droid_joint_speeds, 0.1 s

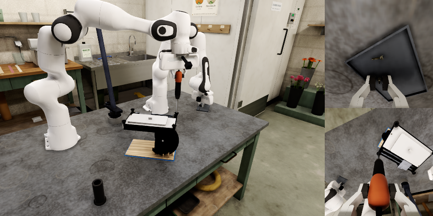R joints 29 16 25 88 -8 77 -106, 478 128 410, 2 -1 -100, -34 -94 0, 34. L joints -54 20 -4 158 28 2 -175, 219 686 16, 0 0 -100, 100 -1 0, 12. Camera 1133 -550 649, -69 60 -41, 65 76 2

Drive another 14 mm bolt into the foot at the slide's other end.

[-0.01, 0.00, 0.00, 0.02, 0.00, -0.02, -0.01, 1.00, 0.00, 0.00, 0.00, 0.00, 0.00, 0.00, 0.00, 0.85]
